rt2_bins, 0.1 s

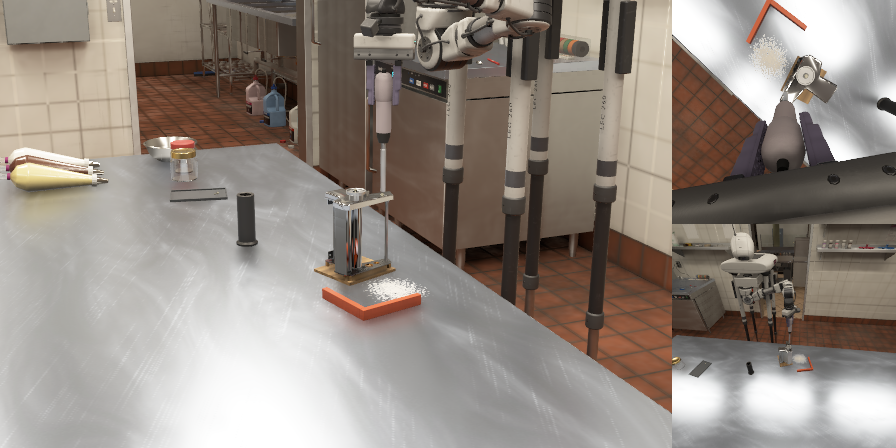R 584 421 355, 4 8 -100, 86 -50 0, 35. Base. Camera 1280 1997 648, -34 -89 -30, -93 36 -1

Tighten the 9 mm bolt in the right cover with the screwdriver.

0 128 128 127 128 128 128 197 128 128 128
